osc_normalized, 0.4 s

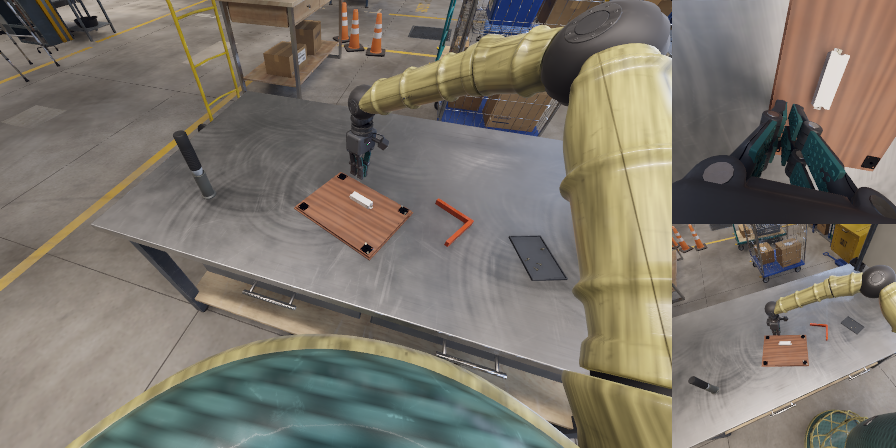R 846 75 78, -1 -1 -100, -83 55 1, 6. Camera 125 14 663, 63 12 -77, 19 -98 0

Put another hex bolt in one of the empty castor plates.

[0.056, 0.209, -0.132, 0.087, -0.053, 0.086, 1.00]
